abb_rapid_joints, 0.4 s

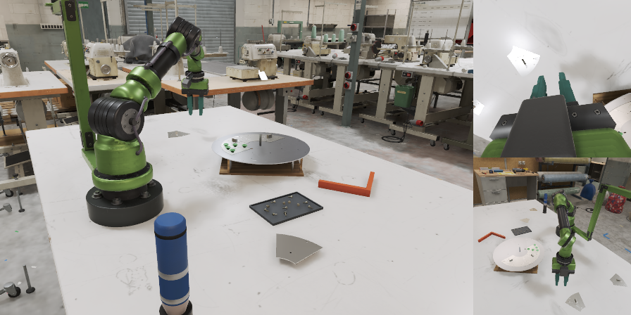R joints -27 54 39 61 -53 79 -16, 393 425 102, 5 12 -99, 82 -57 -3, 28. Camera -172 -743 401, 51 79 -35, 84 -54 1
MoveAbsJ [-27.4,53.9,38.6,61.3,-53.3,79.0,-15.7], vmax, fine, tool0;
g_MoveTo 27.8;

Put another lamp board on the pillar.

MoveAbsJ [-35.7,58.3,39.2,57.4,-55.0,74.2,-18.0], vmax, fine, tool0;
